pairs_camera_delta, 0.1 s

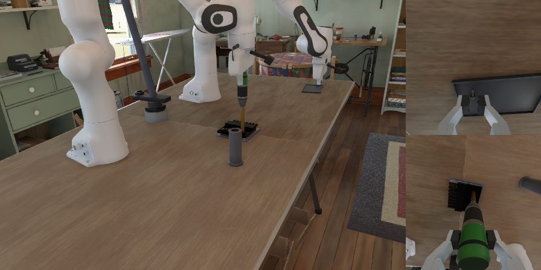R 137 -192 1120, 8 92 38, -37 38 -85, 35. L 630 -288 1747, 5 92 39, -48 37 -79, 11. Camera 1251, -6 -92 -39

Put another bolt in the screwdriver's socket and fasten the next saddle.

R: position x=+0 y=+4 z=+2 rotation rx=+0.1 ry=+0.0 rz=-0.1 grip=-10
